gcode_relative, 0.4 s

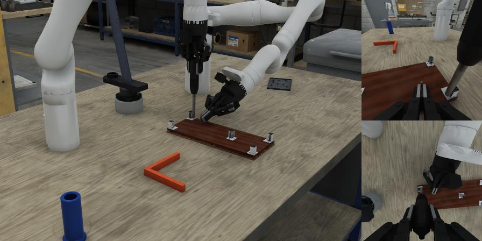R 251 53 198, 0 1 -100, 100 -7 0, 28. L 305 55 42, -23 -85 -47, -97 26 1, 2. Camera 1074 -1027 571, -58 72 -38, 77 63 1

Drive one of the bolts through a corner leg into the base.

T1 G91 G1 X0.0 Y0.0 Z0.0 A0.0 B0.0 C0.0 S0.0
T2 G91 G1 X-0.1 Y0.1 Z-4.4 A0.0 B0.0 C0.0 S0.0
